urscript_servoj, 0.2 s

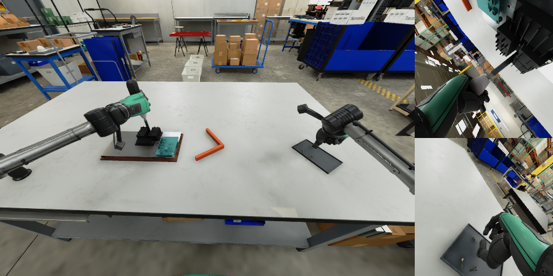R joints 48 54 -29 97 22 -89 70, 598 -428 27, 4 -6 -100, 62 -78 7, 3, tips 18 34 107, 18 60 108, 7 43 74, -10 40 66, -21 39 59. L joints 70 64 -63 105 5 -33 -19, 707 307 153, 85 51 -13, -49 86 15, 0, tips 16 -63 116, 22 -47 118, 5 -31 116, -9 -36 73, -23 -36 70. Torso joints 151. Base. Head 2 29. Camera 200 2 433, 73 2 -69, 3 -100 -1
servoj([0.8383, 0.9361, -0.5065, 1.6885, 0.3834, -1.5618, 1.2202]) # right
rq_move(247) # right
set_thumb([0.018, 0.034, 0.107]) # right
set_index([0.018, 0.060, 0.108]) # right
set_middle([0.007, 0.043, 0.074]) # right
set_ring([-0.010, 0.040, 0.066]) # right
set_little([-0.021, 0.039, 0.059]) # right
servoj([1.2140, 1.1124, -1.0914, 1.8246, 0.0826, -0.5691, -0.3339]) # left
rq_move(255) # left
set_thumb([0.016, -0.063, 0.116]) # left
set_index([0.022, -0.047, 0.118]) # left
set_middle([0.005, -0.031, 0.116]) # left
set_ring([-0.009, -0.036, 0.073]) # left
set_little([-0.023, -0.036, 0.070]) # left
set_torso([0.151])
set_base([0.000, 0.000, 0.0000])
set_head([0.0265, 0.5048])

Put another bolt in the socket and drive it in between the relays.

servoj([0.8372, 0.9368, -0.5061, 1.6894, 0.3836, -1.5615, 1.2207]) # right
rq_move(248) # right
set_index([0.018, 0.061, 0.108]) # right
servoj([1.2185, 1.1099, -1.0953, 1.8212, 0.0930, -0.5687, -0.3427]) # left
rq_move(254) # left
set_thumb([0.024, -0.073, 0.109]) # left
set_index([0.019, -0.036, 0.112]) # left
set_middle([0.004, -0.032, 0.116]) # left
set_ring([-0.010, -0.040, 0.066]) # left
set_little([-0.021, -0.039, 0.059]) # left
set_base([0.000, 0.000, 0.0003])
